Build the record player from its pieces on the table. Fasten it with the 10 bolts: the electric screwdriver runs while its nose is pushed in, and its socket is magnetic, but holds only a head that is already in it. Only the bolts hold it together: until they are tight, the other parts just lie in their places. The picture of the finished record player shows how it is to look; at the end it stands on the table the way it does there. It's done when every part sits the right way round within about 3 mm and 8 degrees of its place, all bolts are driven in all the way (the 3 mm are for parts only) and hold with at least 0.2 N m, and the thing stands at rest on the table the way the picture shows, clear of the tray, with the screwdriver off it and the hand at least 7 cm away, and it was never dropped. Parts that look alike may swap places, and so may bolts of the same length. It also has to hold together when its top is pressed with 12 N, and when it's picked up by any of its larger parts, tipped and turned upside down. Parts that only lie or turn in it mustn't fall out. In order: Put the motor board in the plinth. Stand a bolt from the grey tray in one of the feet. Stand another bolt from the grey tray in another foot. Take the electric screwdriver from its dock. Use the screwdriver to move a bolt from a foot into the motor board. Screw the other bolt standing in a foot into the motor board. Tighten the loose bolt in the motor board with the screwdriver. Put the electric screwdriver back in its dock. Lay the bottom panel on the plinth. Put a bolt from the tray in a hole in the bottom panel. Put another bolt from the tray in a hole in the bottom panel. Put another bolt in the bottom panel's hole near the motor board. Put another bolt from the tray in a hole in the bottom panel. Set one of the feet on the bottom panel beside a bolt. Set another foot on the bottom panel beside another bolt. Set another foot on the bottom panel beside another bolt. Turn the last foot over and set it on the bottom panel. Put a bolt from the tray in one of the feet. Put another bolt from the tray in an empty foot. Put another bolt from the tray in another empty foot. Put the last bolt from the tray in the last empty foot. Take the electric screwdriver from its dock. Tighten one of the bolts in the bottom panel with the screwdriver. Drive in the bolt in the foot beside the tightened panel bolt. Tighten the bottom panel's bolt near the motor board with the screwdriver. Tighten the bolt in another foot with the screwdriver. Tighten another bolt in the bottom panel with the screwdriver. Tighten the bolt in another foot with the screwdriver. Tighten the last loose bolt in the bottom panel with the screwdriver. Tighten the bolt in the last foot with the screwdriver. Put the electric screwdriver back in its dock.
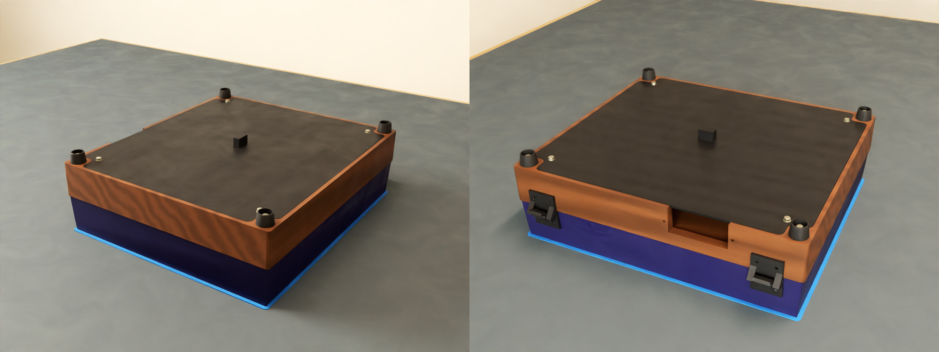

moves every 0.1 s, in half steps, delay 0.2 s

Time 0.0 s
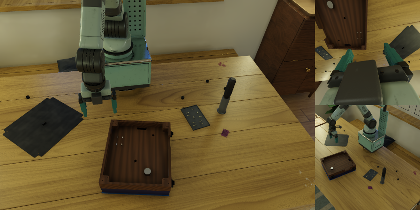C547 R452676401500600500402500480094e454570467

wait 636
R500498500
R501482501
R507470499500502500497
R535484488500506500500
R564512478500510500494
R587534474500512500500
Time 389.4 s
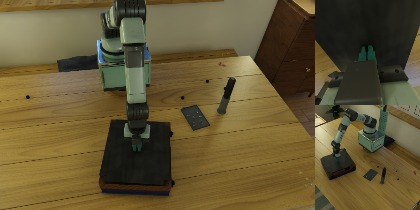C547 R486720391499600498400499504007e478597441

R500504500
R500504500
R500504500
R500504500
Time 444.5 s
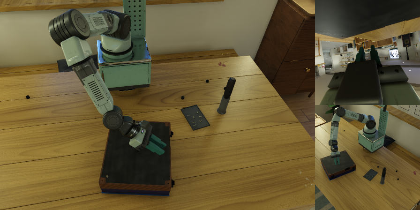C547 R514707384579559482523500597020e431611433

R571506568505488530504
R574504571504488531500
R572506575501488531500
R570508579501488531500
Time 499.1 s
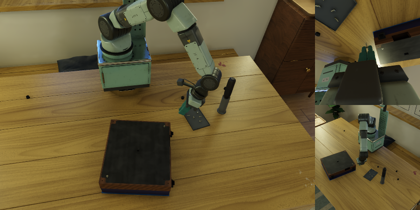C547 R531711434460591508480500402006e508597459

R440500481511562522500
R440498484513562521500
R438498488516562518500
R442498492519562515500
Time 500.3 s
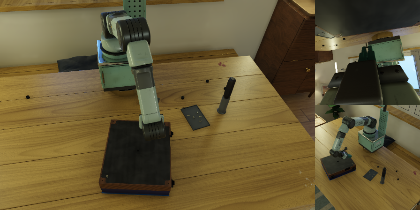C547 R497709427499560580400501498006e482613433

R452496494524564494500
R452496494523562490500
R454494493521562487500
R456496493518562487500
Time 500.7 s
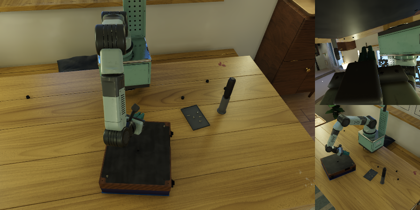C547 R487708426538545581409500542006e464616427

R455496494516562485500
R454494496517562483500
R455494497514562480500
R453494499513564478500
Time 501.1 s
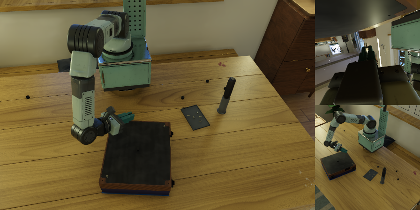C547 R478707425574530561436500577006e444618427

R452496500510562478500
R451498498506560479500
R455506500504554480500
R463516501501544483500
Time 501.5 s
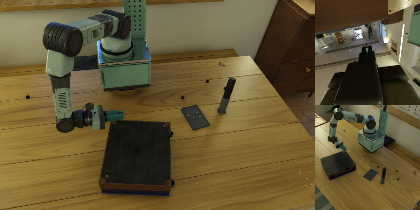C547 R468706424596513524476500597006e424620431

R476526500501528489500
R489534499500514494500
R497538500
R500536500500502500500
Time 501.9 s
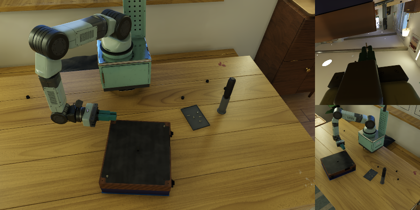C547 R461710424600502497503500600006e409627436

R500526500
hold
hold
hold
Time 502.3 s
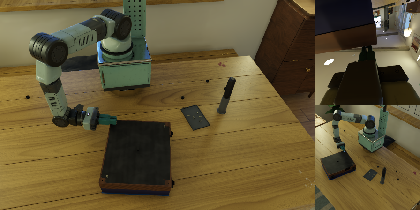C547 R461716424600502495505500600006e407634436

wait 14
R501502499503500500500
hold
R501502499
hold
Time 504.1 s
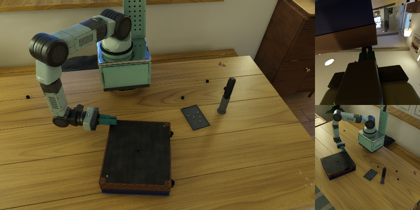C547 R461716424600502496505499600006e407634436

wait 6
R499500501499500499500
hold
hold
hold
hold
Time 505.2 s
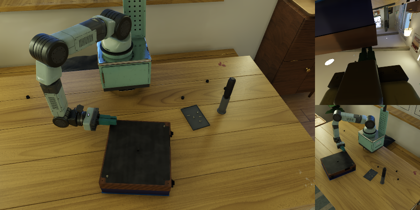C547 R461716424600501495505499600006e407634436

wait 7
R500502500
hold
R500504500
hold
hold
R500502500
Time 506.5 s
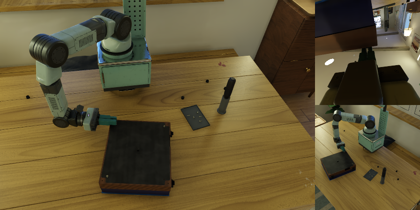C547 R461717424600501495505499600006e407635436

hold
hold
hold
hold
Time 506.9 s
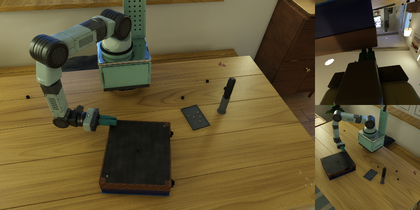C547 R461717424600501495505499600006e407635435

hold
Re488500508
hold
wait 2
R500502500
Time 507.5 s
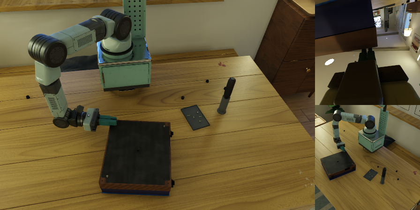C547 R461717424600501495505499600006e405635436

hold
R500502500
hold
R500502500
hold
R500502500
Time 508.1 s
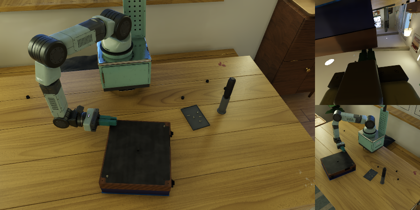C547 R461717424600501495505499600006e405636436

R500502500
hold
R500502500
hold
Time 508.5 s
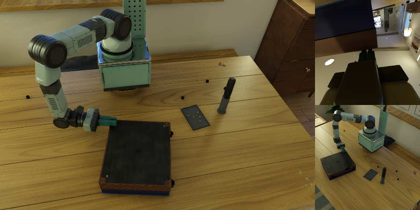C547 R461718424600501495505499600006e405636436

R500502500
R499502499
hold
R501502499
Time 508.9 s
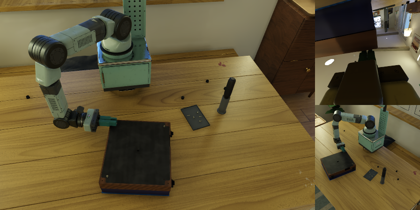C547 R461718424600501495505499600006e405636436

hold
R503502500
R501502501
hold
R500502503
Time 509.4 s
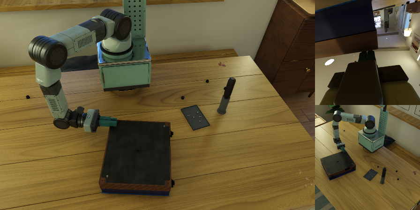C547 R461719424600501496504499600006e405637436

hold
R499502501
hold
R500502500
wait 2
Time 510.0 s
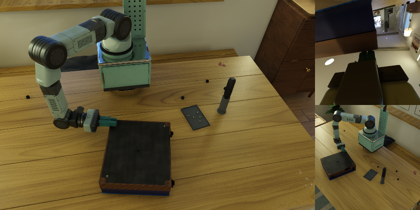C547 R461719424600501495505500600006e405637436

hold
hold
hold
Re462504526
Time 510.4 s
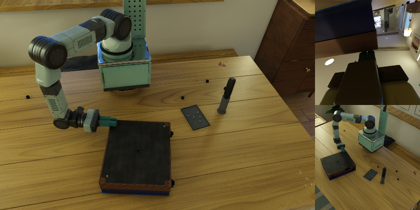C547 R461719424600501495505499600006e405637436

hold
hold
R500502500500500500515
R500502500500500500509
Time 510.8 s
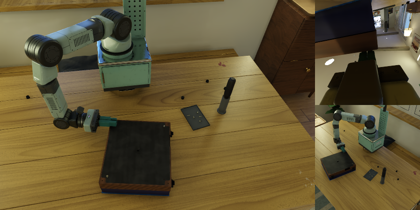C547 R461719424600501495505499600006e400638440

hold
hold
hold
hold
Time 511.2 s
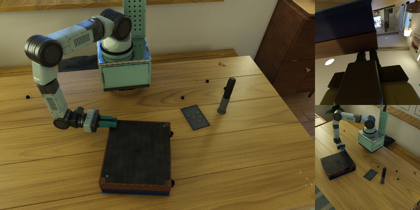C547 R461719424600501495505499600015e400638440

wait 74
R500498500
R500482500
R500460500
R507440499500490506500
R520430498499476511500
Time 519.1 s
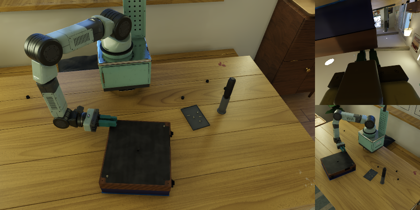C547 R461717424600501495505499600015e400637440

R536446498497458518500
R547470499496444522504
R550494499493440525500
R551502500490438525500
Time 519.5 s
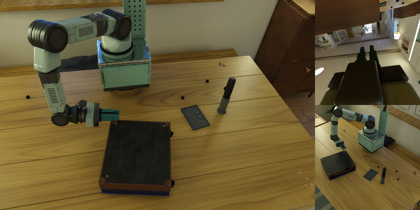C547 R466705424598511516484500599015e409622438

R548506500489438523500
R551506500486436523500
R549508502482438522500
R548506503479438519500
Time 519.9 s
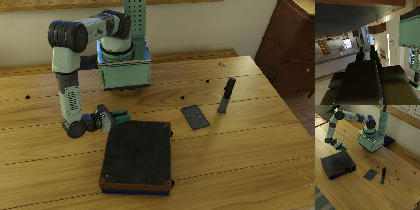C547 R476705424579529554443500582019e429616431

R546506504478438517500
R549506502478438514500
R549506502475440511500
R549506502475440508500
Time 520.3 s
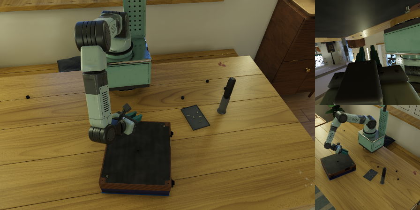C547 R486707424543548577413500549019e450614428

R554506503473438505500
R555508505473438503504
R555506508473438500500
R555506508473438497500
